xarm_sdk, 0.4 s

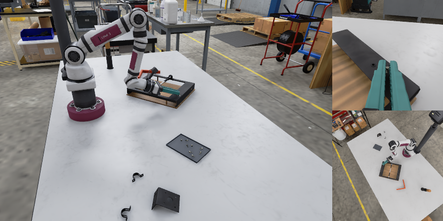R 447 -47 64, 93 -4 -36, -4 -100 -1, 6. Camera 53 -998 575, 29 81 -52, 94 -33 1
arm.set_servo_cartesian([447.2, -46.9, 63.8, -178.9, -69.2, -3.3])
arm.set_gripper_position(66)

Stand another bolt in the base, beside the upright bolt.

arm.set_servo_cartesian([447.3, -46.8, 59.0, -178.9, -69.2, -3.3])
arm.set_gripper_position(57)
